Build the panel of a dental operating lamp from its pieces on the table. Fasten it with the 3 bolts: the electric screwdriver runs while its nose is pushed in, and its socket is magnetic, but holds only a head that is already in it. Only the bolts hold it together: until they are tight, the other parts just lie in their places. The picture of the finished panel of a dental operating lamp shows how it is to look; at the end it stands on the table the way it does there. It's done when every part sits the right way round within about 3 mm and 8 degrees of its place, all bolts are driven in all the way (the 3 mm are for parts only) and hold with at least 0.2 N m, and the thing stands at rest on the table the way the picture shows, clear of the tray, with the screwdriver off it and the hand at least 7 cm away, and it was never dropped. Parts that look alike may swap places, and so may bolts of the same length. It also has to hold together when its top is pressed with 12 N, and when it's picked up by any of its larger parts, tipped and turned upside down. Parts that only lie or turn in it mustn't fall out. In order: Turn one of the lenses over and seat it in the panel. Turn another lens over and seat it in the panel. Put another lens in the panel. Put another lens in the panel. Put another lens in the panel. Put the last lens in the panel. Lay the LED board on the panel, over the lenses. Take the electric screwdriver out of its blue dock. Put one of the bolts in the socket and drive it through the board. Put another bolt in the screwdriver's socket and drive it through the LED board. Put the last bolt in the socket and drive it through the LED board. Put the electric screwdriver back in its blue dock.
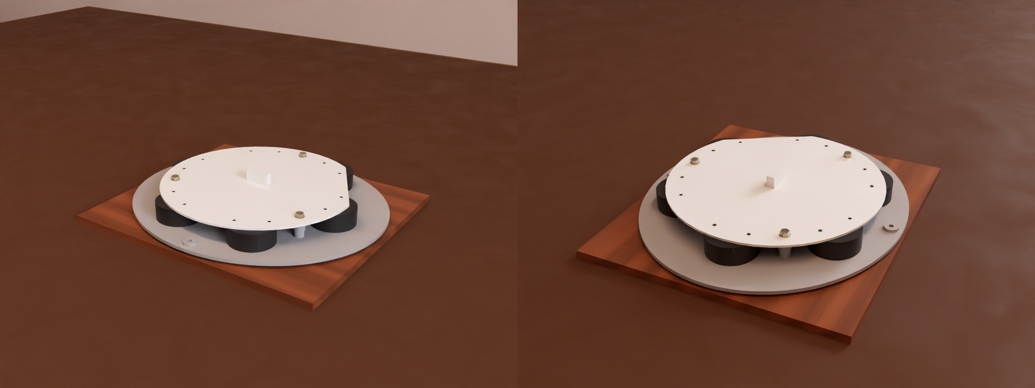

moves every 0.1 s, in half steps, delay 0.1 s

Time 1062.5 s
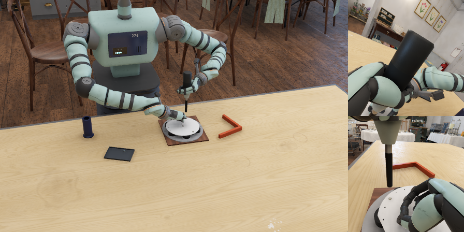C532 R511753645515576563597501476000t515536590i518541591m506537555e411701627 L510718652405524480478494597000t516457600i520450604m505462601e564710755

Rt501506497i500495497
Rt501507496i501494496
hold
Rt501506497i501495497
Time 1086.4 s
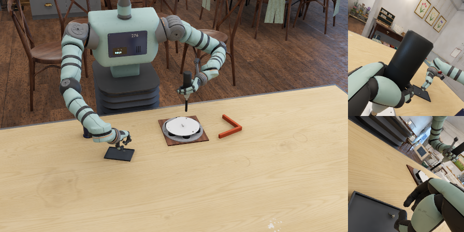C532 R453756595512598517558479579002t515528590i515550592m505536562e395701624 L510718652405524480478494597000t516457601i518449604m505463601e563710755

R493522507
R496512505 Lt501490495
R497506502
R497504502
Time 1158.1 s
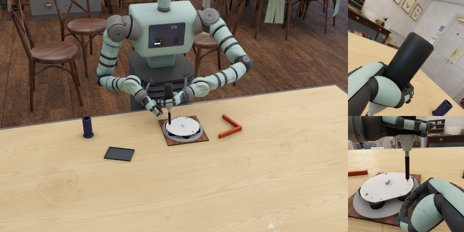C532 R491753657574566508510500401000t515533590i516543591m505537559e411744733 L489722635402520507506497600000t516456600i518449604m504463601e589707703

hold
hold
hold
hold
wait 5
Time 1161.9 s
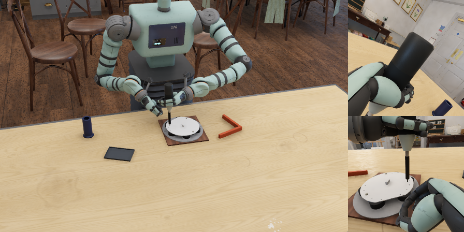C532 R491753657574566508510500401000t515533590i516543591m505537559e411744733 L489722635402520507506497600000t516456600i518449604m504463601e589707703

hold
hold
hold
hold
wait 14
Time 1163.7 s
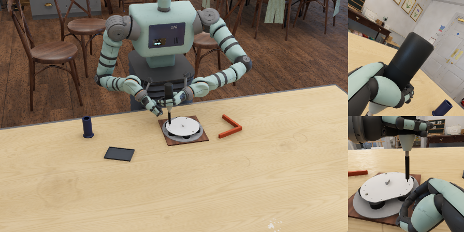C532 R491753657574566508510500401000t515533590i516543591m505537559e411744733 L489722635402520507506497600000t516456600i518449604m504463601e589707703

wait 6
Lt501491496
hold
hold
hold
hold
hold
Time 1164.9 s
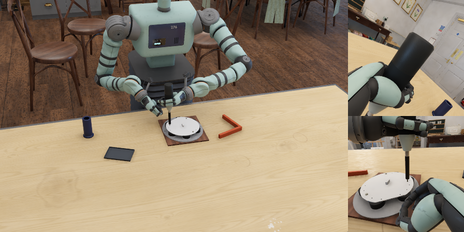C532 R491753657574566508510500401000t515533590i516543591m505537559e411744733 L489722635402520507506497600000t515457600i518449604m504463601e589707703

hold
Lt502490495
hold
hold
hold
Lt502491496
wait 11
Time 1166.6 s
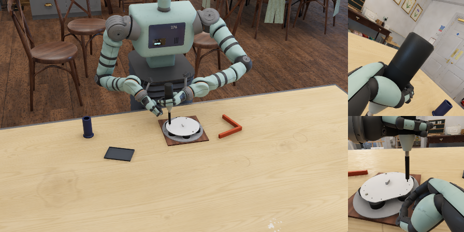C532 R491753657574566508510500401000t515533590i516543591m505537559e411744733 L489722635402520507506497600000t516457600i518449604m504463601e589707703

Lt502490495
hold
hold
hold
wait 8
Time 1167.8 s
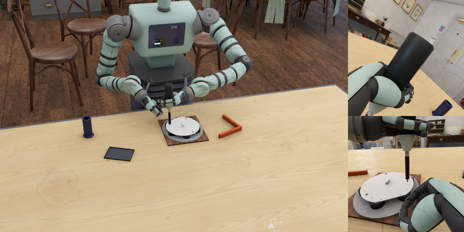C532 R491753657574566508510500401000t515533590i516543591m505537559e411744733 L489722635402520507506497600000t516456600i518449604m504463601e589707703

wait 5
Lt502491496
hold
hold
hold
hold
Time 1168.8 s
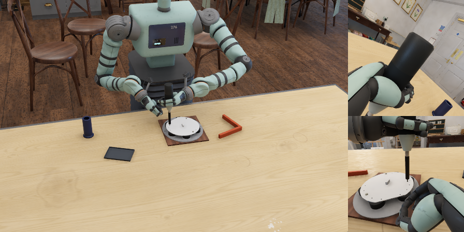C532 R491753657574566508510500401000t515533590i516543591m505537559e411744733 L489722635402520507506497600000t516457600i518449604m504463601e589707703

hold
hold
hold
hold
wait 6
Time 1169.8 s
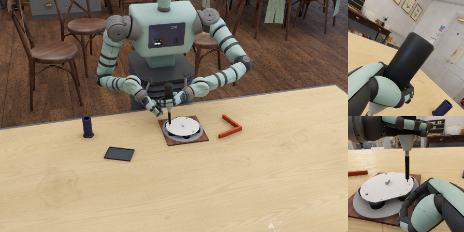C532 R491753657574566508510500401000t515533590i516543591m505537559e411744733 L489722635402520507506497600000t516457600i518449604m504463601e589707703

hold
hold
hold
Lt502490495
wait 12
L500498504498500501500
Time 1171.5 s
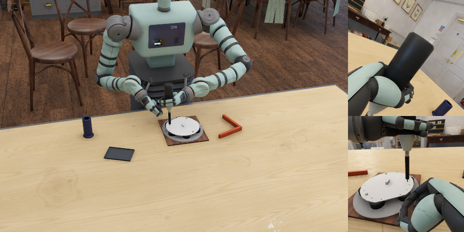C532 R491753657574566508510500401000t515533590i516543591m505537559e411744733 L489722635402520507506497600000t516456600i518449604m504463601e589707703

L499502506498500504500
L499504503498500504500
L501504502499500503500
L499500503e500482488
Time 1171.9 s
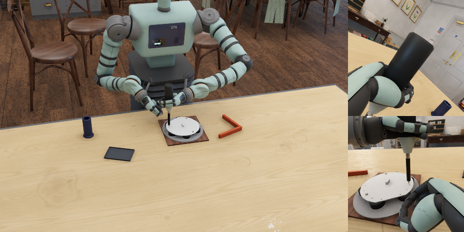C532 R491753657574566508510500401000t515533590i516543591m505537559e411744733 L489723636402517507506498600000t516456600i518449604m504463601e589704701

L499498503t501491496e499492494
Le498496497
L500498504
hold
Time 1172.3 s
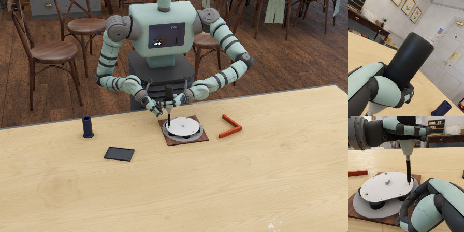C532 R491753657574566508510500401000t515533590i516543591m505537559e411744733 L489724635402516507506498600000t515456600i518449604m504463601e589702700

Lt502490495
hold
hold
hold
hold
hold
hold
hold
hold
hold
hold
hold
hold
hold
hold
hold
Lt502491496
hold
hold
hold
hold
hold
hold
hold
hold
Lt502490495
hold
hold
hold
hold
hold
hold
hold
hold
hold
hold
hold
hold
hold
hold
hold
hold
Lt502491496
hold
hold
hold
hold
hold
hold
hold
hold
Lt502490495
hold
hold
hold
hold
hold
hold
hold
hold
hold
hold
hold
hold
hold
Lt502491496
hold
hold
hold
hold
hold
hold
hold
hold
Lt502490495
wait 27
Lt501491496
hold
hold
hold
hold
hold
hold
Lt502490495
hold
hold
hold
Lt502491496
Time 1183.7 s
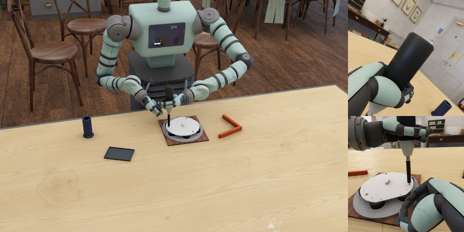C532 R491753657574566508510500401000t515533590i516543591m505537559e411744733 L489724636402516507506498600000t516457600i518449604m504463601e589703700

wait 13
L501496502
hold
Lt502490495
L500496504
hold
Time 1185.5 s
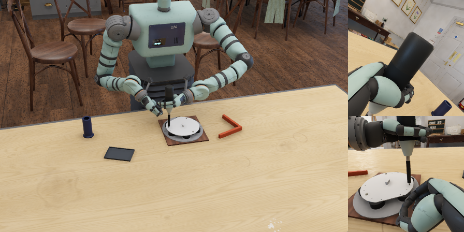C532 R491753657574566508510500401000t515533590i516543591m505537559e411744733 L489724635402516507506498600000t516457600i518449604m504463601e589702700

hold
L499496503
hold
hold
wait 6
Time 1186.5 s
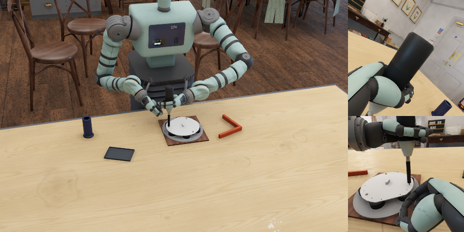C532 R491753657574566508510500401000t515533590i516543591m505537559e411744733 L489725636402516507506498600000t516456600i518449604m504463601e589702700

hold
Lt502491496
hold
hold
hold
hold
hold
hold
hold
hold
hold
Lt502490495
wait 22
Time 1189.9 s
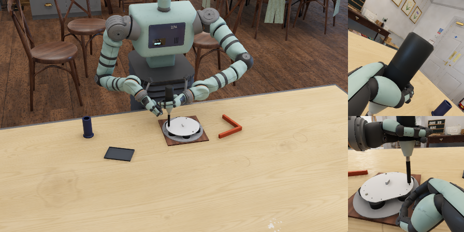C532 R491753657574566508510500401000t515533590i516543591m505537559e411744733 L489725636402516507506498600000t516456600i518449604m504463601e589702700

hold
hold
hold
hold
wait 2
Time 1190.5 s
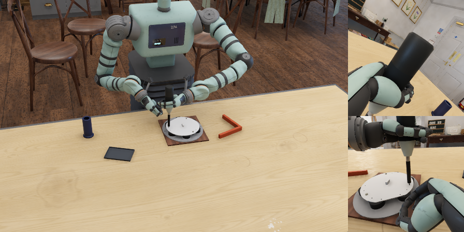C532 R491753657574566508510500401000t515533590i516543591m505537559e411744733 L489725636402516507506498600000t516457600i518449604m504463601e589702700

hold
hold
Lt501491496
hold
hold
hold
hold
hold
hold
Lt502490495
hold
hold
hold
Lt502491496
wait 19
Lt502490495
hold
hold
hold
hold
hold
hold
hold
hold
hold
hold
hold
hold
Lt502491496
hold
hold
hold
hold
hold
hold
hold
hold
hold
Lt502490495
hold
hold
hold
hold
hold
hold
hold
hold
hold
hold
hold
Lt502491496
hold
hold
hold
hold
hold
hold
hold
hold
hold
hold
Lt502490495
hold
hold
hold
hold
hold
hold
hold
hold
hold
hold
hold
Lt502491496
hold
hold
hold
hold
hold
hold
hold
hold
hold
hold
Lt502490495
hold
hold
hold
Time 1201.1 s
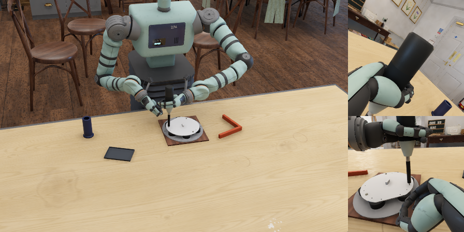C532 R491753657574566508510500401000t515533590i516543591m505537559e411744733 L489725636402516507506498600000t516456600i518449604m504463601e589702700

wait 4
L499498503
L499504503
L499508503
L501508502
L502512503500500500500t501491496
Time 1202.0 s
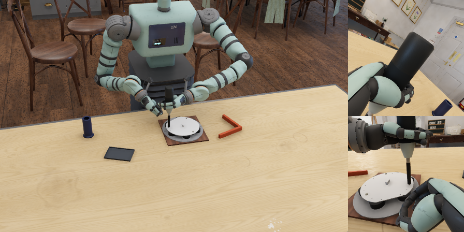C532 R491752657574566507510500401000t515533590i516543591m505537559e411744733 L489726635402516507506498600000t516456600i518449604m504463601e589701699

L499512503
L499508503
L499508503
L501510502
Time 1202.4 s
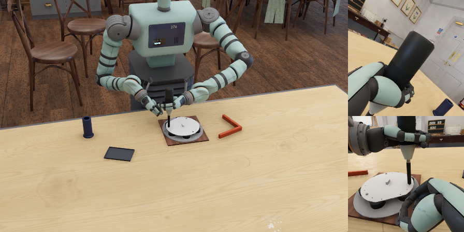C532 R491752658574566507510500401000t515533590i516543591m505537559e411744733 L489727636402517507506499600000t516457600i518449604m504463601e589700699

L502512503
hold
Lt498493497i500506498m500501500
L499510503
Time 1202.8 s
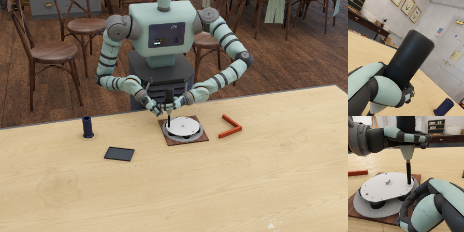C532 R491753658574566507510500401000t515533590i516543591m505537559e411744733 L489728636402518507506499600000t517457600i519449604m504463601e589700698

hold
Lm500502499
L498510504
Lt499492496
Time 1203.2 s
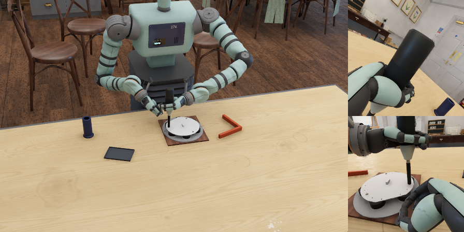C532 R491753658574566507510500401000t515533590i516543591m505537559e411744733 L489728635402518507506499600000t517457601i519449604m504463602e588700698

hold
L500508504
hold
Le499514506
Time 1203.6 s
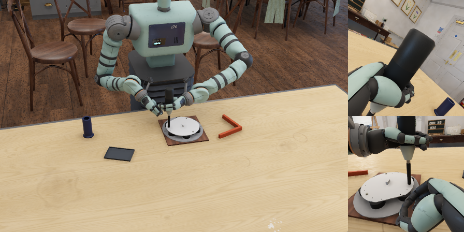C532 R491753658574566507510500401000t515533590i516543591m505537559e411744733 L489728635402518507506499600000t517457600i519449604m504463602e588700698

L500508504
L500510504
L499510503
L499510503
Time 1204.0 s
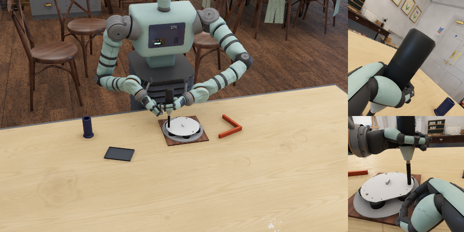C532 R491752658574566507510500401000t515533590i516543591m505537559e411744733 L489728635402518507506499600000t517457600i519449604m504463602e589702699

L499512503
hold
Lt500487493i499509497m500505497
Lt502477485i498515494m499510493
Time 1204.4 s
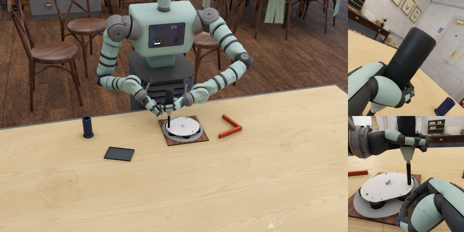C532 R491752658574566507510500401000t515533590i516543591m505537559e411744733 L489729635402518507506499600000t517457600i519449604m504463602e588702699

L500510504t503475483i497516493m499510493
Li497517493m499508495
L500510504t502478485m499505497
hold
